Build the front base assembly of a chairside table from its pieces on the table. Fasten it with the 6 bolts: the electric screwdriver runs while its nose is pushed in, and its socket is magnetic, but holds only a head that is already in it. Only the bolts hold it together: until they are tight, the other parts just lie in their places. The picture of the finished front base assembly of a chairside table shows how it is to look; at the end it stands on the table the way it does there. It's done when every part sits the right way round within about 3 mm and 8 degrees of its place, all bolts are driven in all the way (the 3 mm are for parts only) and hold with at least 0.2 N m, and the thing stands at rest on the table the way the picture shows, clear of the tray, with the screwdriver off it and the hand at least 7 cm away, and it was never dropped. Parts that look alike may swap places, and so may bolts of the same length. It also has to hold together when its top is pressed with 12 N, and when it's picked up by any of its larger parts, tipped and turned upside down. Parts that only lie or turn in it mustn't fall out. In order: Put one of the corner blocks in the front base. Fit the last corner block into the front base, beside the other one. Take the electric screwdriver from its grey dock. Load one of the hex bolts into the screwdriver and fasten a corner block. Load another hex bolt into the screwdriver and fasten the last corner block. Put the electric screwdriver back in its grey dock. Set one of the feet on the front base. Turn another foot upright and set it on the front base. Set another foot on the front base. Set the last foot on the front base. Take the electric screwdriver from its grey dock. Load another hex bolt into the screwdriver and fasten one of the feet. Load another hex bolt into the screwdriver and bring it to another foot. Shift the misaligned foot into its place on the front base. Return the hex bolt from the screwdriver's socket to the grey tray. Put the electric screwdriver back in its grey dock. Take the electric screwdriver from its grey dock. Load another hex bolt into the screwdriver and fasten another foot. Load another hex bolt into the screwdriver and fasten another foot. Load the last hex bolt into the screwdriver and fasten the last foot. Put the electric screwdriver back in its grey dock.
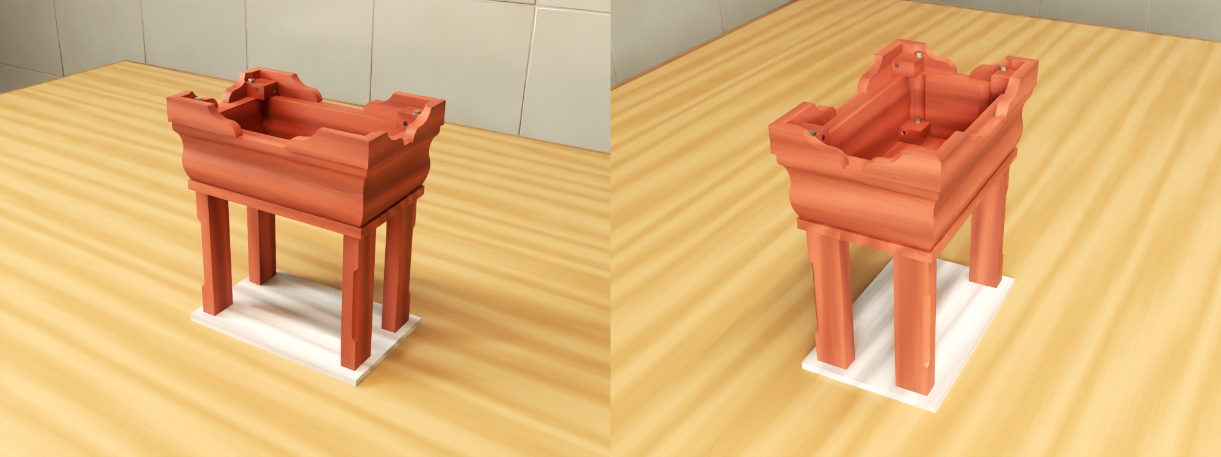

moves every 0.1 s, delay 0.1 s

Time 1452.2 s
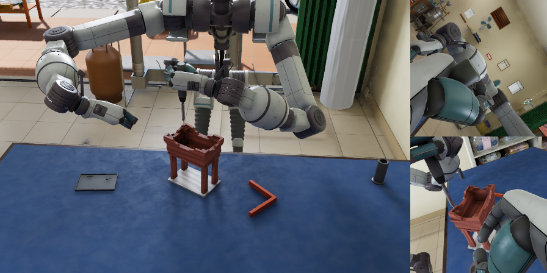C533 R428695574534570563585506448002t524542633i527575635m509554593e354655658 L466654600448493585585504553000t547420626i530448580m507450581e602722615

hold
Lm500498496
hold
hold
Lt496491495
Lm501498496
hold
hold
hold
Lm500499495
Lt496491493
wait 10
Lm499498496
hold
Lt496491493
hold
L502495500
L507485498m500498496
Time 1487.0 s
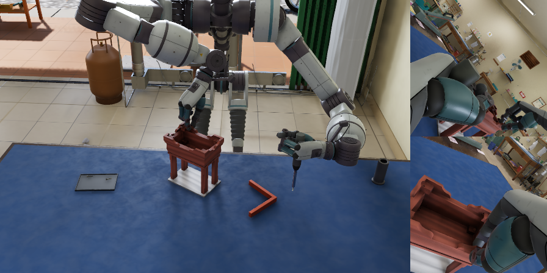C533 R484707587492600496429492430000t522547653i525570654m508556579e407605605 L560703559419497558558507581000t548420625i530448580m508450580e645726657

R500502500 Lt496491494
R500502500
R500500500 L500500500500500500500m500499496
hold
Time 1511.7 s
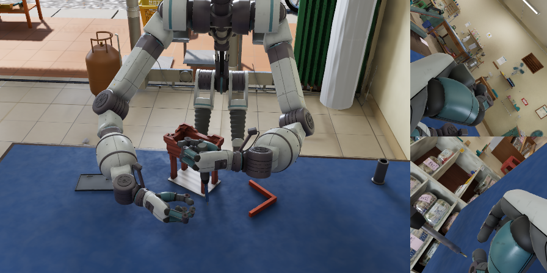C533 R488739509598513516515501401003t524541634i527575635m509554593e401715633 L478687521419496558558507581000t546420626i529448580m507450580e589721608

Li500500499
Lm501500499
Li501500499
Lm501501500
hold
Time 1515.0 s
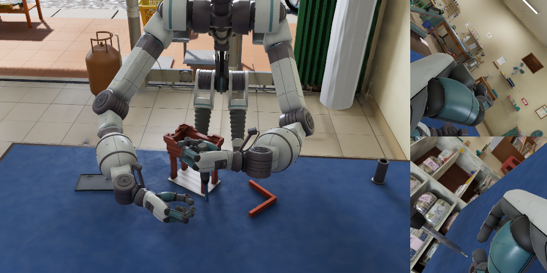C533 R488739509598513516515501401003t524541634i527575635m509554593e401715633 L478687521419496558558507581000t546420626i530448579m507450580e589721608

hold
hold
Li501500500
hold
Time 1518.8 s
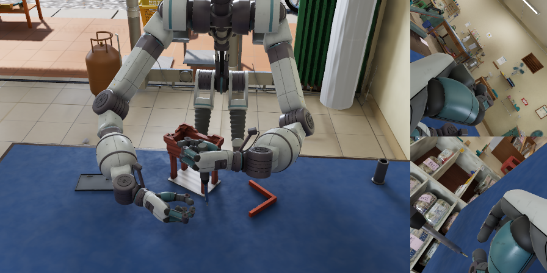C533 R488739509598513516515501401003t524541634i527575635m509554593e401715633 L478687521419496558558507581000t547420626i530448580m508450580e589721608

Lt500500499m499500499
hold
hold
Li500500499
hold
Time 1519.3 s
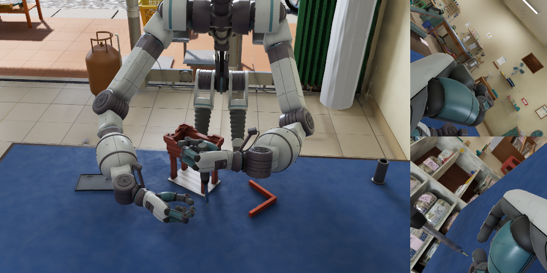C533 R488739509598513516515501401003t524541634i527575635m509554593e401715633 L478687521419496558558507581000t547421626i530448580m507450580e589721608

Lt499498500
Lm501500500
hold
Lt499498499
hold
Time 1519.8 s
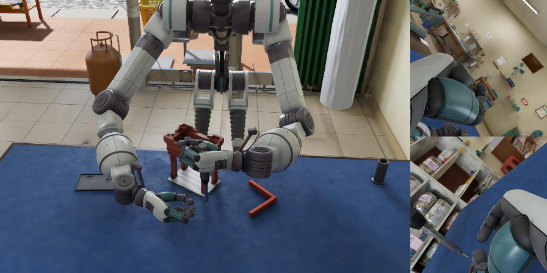C533 R488739509598513516515501401003t524541634i527575635m509554593e401715633 L478687521419496558558507581000t547421627i530448580m508450580e589721608

Lt499498498
Lm500500499
hold
Lt499498498
Li500499500
R501500500i500501500
R505500501 Lt499498499
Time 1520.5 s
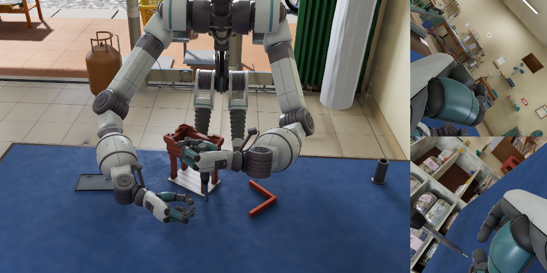C533 R488739509598513516515501401003t524541634i527575635m509554593e401715633 L478687521419496558558507581000t546420626i530448580m508450580e589721608

R510500503500500501500
R513501504
R514500503500499501500 Lm499500499
R515501503501499501500 Li500501500
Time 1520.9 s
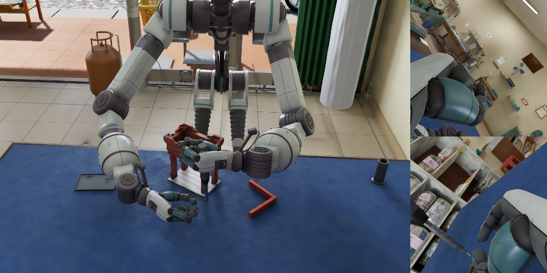C533 R492739510598513516516501401004t524541634i527576635m509554593e402715633 L478687521419496558558507581000t546420626i530447580m508450580e589721608

R515500503
R513501503500499501500
R511500502 Li500500499
R507499501 Lm501500499
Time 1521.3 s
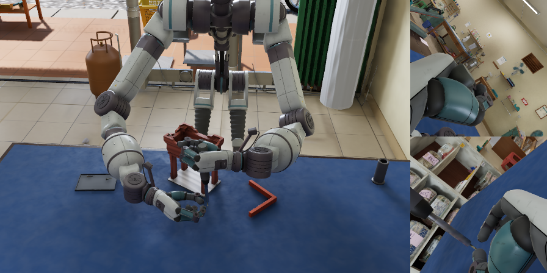C533 R498739511597515517517502401004t524541634i527576635m509554593e403715632 L478687521419496558558507581000t546420626i530448580m507450580e589721608

hold
hold
hold
hold
Li501501499
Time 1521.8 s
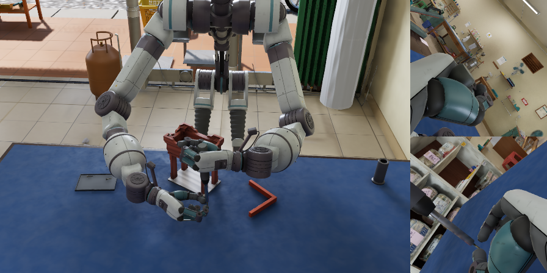C533 R499739511597515517517502402004t524541634i527576635m509554593e403716632 L478687521419496558558507581000t546420626i530448580m508450580e589721608

hold
hold
Lm499500500
Lm499500500
hold
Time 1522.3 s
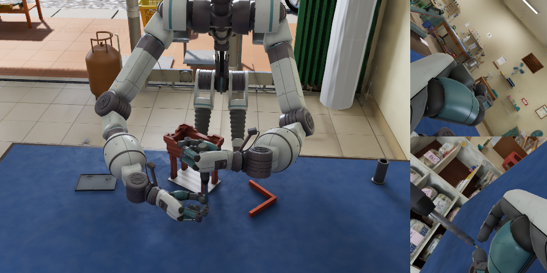C533 R499739511597515517517502402004t524541634i527576635m509554593e403716632 L478687521419496558558507581000t546420626i530448579m507450580e589721608

Lm501500500
hold
hold
Li499500500m500500499
hold
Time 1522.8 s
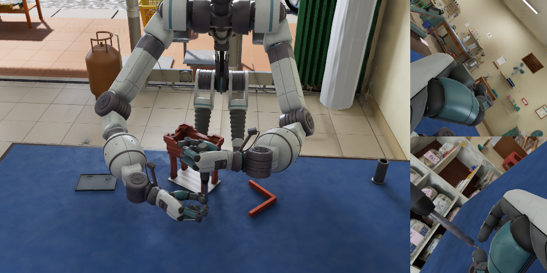C533 R499739511597515517517502402004t524541634i527576635m509554593e403716632 L478687521419496558558507581000t546420626i530448579m508450581e589721608

hold
hold
hold
Lm500499499
hold
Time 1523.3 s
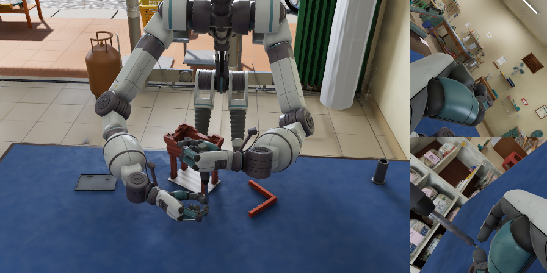C533 R499739511597515517517502402004t524541634i527576635m509554593e403716632 L478687521419496558558507581000t546420626i529448580m508450580e589721608

Li501500500
Lt500498499
hold
hold
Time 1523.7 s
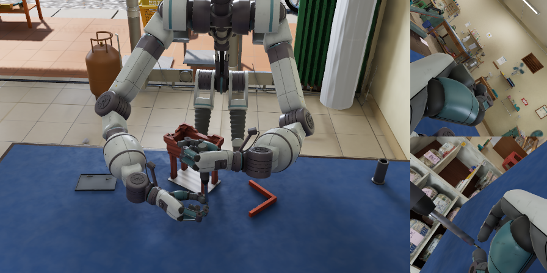C533 R499739511597515517517502402004t524541634i527576635m509554593e403716632 L478687521419496558558507581000t547420626i530448580m508450580e589721608

Li500501499m500500499
hold
hold
hold
Lt499498498
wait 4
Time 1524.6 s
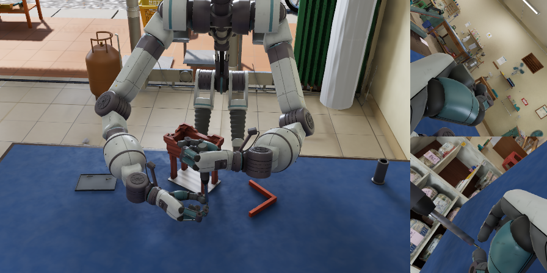C533 R499739511597515517517502402004t524541634i527576635m509554593e403716632 L478687521419496558558507581000t547420626i530448579m508450580e589721608

hold
hold
Lt498498499
Lm500501500
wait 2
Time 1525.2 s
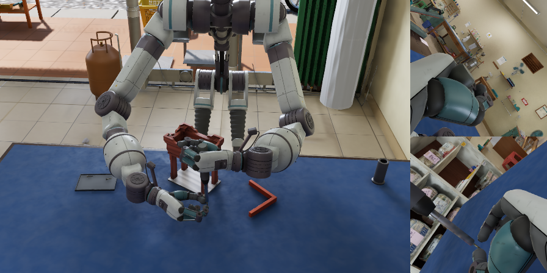C533 R499739511597515517517502402004t524541634i527576635m509554593e403716632 L478687521419496558558507581000t546420626i530448580m508451580e589721608

Lt499497499i499500500
Lm499500499
hold
Lm500499499
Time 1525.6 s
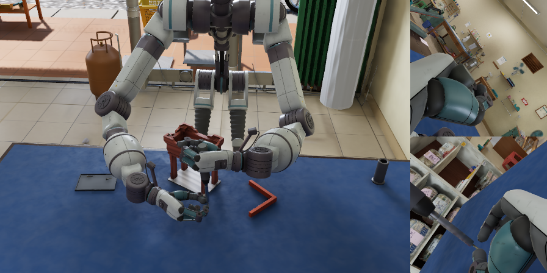C533 R499739511597515517517502402004t524541634i527576635m509554593e403716632 L478687521419496558558507581000t546420627i529448580m507451580e589721608

Li501500499
hold
Lt500498498
Lt500498497
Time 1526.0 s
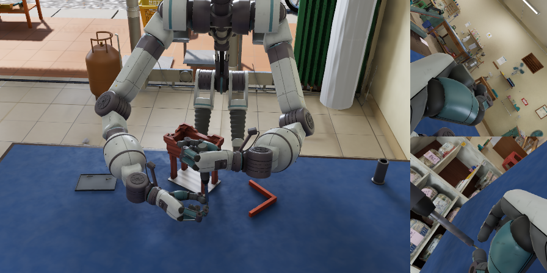C533 R499739511597515517517502402004t524541634i527576635m509554593e403716632 L478687521419496558558507581000t547420626i530448580m507450580e589721608

hold
hold
Li500501500
Lt499498499
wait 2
